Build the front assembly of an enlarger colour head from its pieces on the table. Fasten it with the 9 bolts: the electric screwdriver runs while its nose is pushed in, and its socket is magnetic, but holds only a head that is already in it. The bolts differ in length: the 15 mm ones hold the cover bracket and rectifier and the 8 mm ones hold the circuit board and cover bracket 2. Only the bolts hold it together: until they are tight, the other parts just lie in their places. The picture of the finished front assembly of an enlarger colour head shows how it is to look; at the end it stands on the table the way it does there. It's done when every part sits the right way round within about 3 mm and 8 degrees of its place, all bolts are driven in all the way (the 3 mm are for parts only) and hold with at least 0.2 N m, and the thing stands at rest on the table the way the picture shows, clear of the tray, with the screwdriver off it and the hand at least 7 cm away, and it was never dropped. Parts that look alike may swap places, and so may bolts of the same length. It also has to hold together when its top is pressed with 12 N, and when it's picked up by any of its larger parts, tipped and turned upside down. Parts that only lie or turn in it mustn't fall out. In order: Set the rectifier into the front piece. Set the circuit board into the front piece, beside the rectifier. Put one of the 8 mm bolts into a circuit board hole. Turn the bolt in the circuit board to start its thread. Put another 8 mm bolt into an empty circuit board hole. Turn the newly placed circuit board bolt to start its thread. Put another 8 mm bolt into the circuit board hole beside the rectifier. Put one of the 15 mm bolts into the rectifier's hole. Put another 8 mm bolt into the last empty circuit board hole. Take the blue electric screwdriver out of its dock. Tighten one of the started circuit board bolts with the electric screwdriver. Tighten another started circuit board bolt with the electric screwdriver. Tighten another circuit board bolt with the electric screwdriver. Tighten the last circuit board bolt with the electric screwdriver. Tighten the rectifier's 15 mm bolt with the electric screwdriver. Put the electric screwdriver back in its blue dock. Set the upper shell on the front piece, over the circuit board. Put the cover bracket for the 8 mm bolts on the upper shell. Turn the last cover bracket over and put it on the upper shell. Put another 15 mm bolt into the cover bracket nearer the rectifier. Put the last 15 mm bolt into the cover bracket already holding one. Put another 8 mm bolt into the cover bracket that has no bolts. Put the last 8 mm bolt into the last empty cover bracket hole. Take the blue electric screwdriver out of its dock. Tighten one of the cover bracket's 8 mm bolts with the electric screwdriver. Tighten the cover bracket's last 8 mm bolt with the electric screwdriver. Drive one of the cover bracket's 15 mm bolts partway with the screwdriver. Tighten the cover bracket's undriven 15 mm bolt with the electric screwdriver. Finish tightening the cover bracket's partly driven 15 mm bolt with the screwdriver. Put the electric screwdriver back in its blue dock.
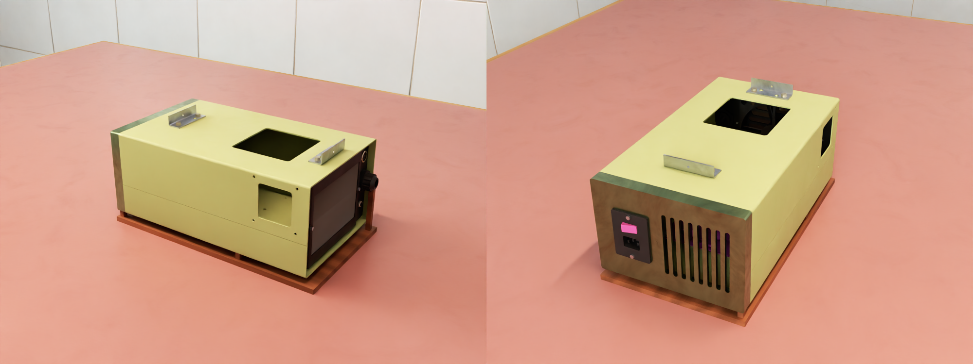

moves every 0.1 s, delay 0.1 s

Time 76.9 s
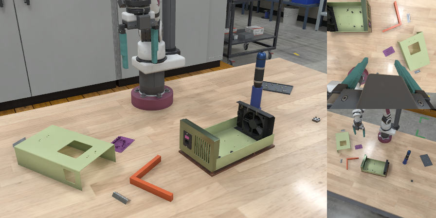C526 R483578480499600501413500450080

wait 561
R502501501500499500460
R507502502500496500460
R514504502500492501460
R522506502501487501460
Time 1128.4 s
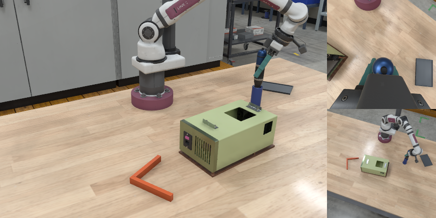C526 R586607550463591518543500590034

R500454500
R499453499
R497453497
R496454492
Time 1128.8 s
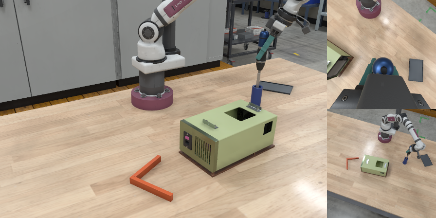C526 R585588549463591518543499590034

R489466479500499501500
R480480464501499502500
R473491456501499502500
R471495454
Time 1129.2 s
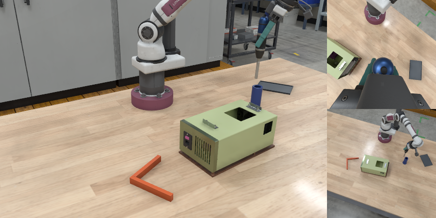C526 R578578537462591519542499591034

R471497455500498501500
R471497455
R470497455499498501500
R468497455499498501500
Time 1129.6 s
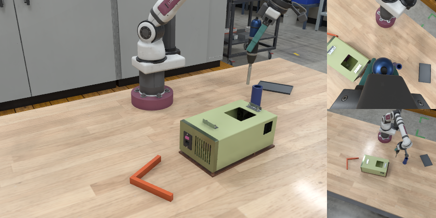C526 R567577518462590519541498591034

R468498455
R468498455500498501500
R468498455
R467498455499498500500
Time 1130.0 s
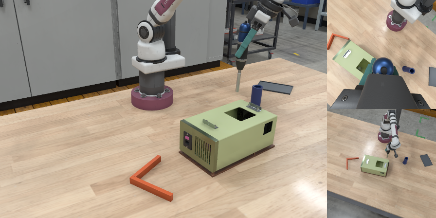C526 R554576500461590518539498592034

R466498456499498500500
R465498457499498500500
R464499457499498500500
R465499458
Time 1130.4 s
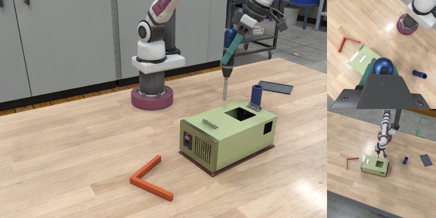C526 R540576483462591517537498593034

R467500460499498500500
R471502464
R479506475
R489509487499499500500
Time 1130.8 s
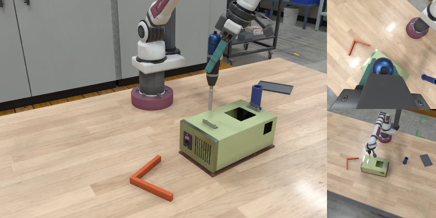C526 R529577469462591516536498593034

R496507495
hold
R500500499
hold
hold
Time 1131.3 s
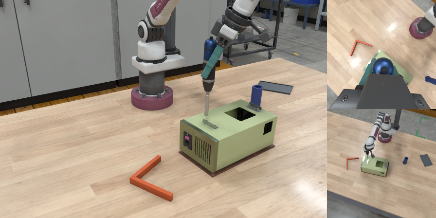C526 R528579468462591515535499594034

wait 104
R501500500
R501503500
R501506500
R501508500
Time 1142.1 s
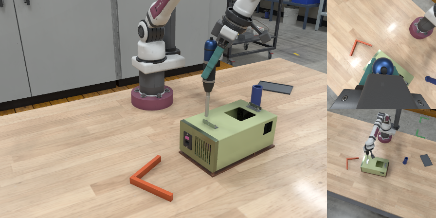C526 R528580468462591515535499594034

R501506499
R501503500
hold
hold
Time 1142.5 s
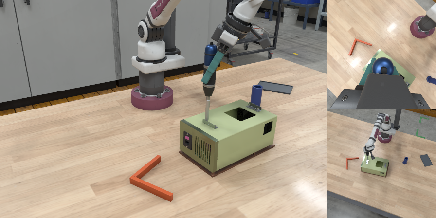C526 R528583468462591515535499594034

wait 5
R499499500
hold
hold
hold
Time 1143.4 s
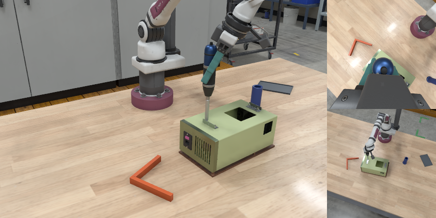C526 R528583467462591515535499594034

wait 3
R500500500
R500502500
R500504500
R500505500
R500506500
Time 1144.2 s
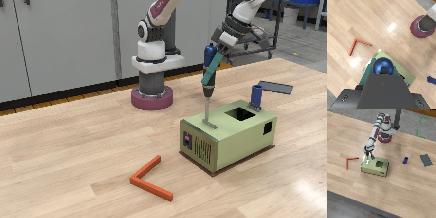C526 R528584467462591515535499594034

hold
hold
R500503500
hold
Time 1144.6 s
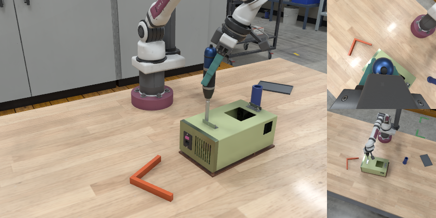C526 R528584468462591515535499594034

R500504500
hold
hold
R500504500
